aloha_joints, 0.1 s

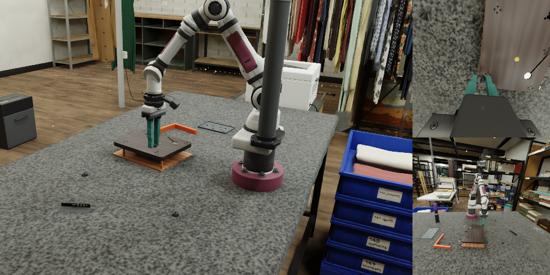R joints -13 27 116 -9 42 10, 349 86 94, 1 2 -100, -16 -99 -2, 20. Camera -286 1144 587, 36 -86 -36, -92 -40 4
[-0.230, 0.478, 2.019, -0.163, 0.736, 0.180, 0.25]

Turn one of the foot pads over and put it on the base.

[-0.198, 0.510, 2.035, -0.173, 0.689, 0.131, 0.01]
